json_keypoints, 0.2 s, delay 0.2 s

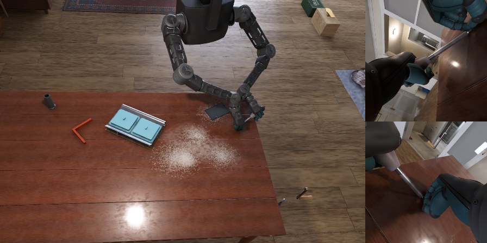R 600 34 -5, 1 0 -100, 100 7 1, 0, tips 17 41 106, 20 50 107, 7 45 63, -10 43 56. L 606 197 28, 52 43 -74, -85 20 -48, 0, tips 36 -62 103, 20 -35 72, 5 -33 71, -9 -30 65. Base. Camera 1377 -787 1419, -53 28 -80, 37 93 8
{"right": {"points": [599.5, 33.6, 115.5, 590.4, 33.4, -4.6, 610.3, 34.9, -4.5], "thumb": [17.2, 40.9, 106.0], "index": [19.6, 49.9, 107.2], "middle": [6.5, 45.4, 62.9], "ring": [-9.9, 43.3, 56.0]}, "left": {"points": [543.8, 145.7, 116.3, 597.4, 199.3, 22.7, 614.5, 195.3, 32.4], "thumb": [35.9, -61.8, 103.4], "index": [19.7, -34.6, 71.9], "middle": [5.2, -33.5, 70.8], "ring": [-8.9, -30.3, 65.4]}, "base": [0.0, 0.0, 0.000]}

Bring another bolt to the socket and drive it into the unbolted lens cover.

{"right": {"points": [599.2, 27.8, 113.5, 589.8, 27.4, -6.6, 609.7, 28.8, -6.5], "thumb": [21.2, 61.3, 91.5], "index": [23.5, 31.9, 92.7], "middle": [6.5, 45.5, 63.0], "ring": [-9.9, 43.4, 55.9]}, "left": {"points": [542.0, 157.7, 114.5, 595.3, 211.1, 20.8, 612.4, 207.1, 30.3], "thumb": [34.5, -64.0, 102.2], "index": [20.7, -44.4, 57.1], "middle": [4.9, -44.5, 60.8], "ring": [-9.6, -40.2, 52.1]}}
